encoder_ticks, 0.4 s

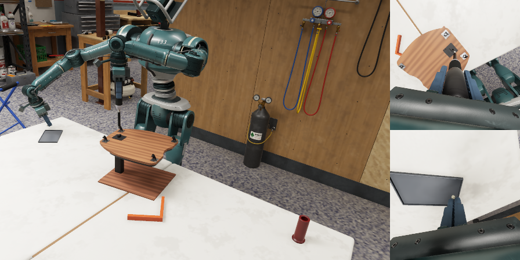R joints 60 47 -89 43 -80 80 20, 437 -452 53, -32 17 -93, -47 -88 0, 2. L joints 94 30 -81 91 -86 101 18, 482 114 378, 0 0 -100, -70 -72 0, 35. Torso joints 492. Base. Camera 1405 1003 808, -80 -44 -41, -52 85 10
2727,2587,1037,2536,1136,2961,2276,2,3119,2387,1122,3089,1073,3193,2255,35,492,0,0,2048

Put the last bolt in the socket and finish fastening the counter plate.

2727,2611,1066,2647,1164,2969,2156,0,3128,2356,1128,3073,1081,3202,2226,20,493,0,0,2048
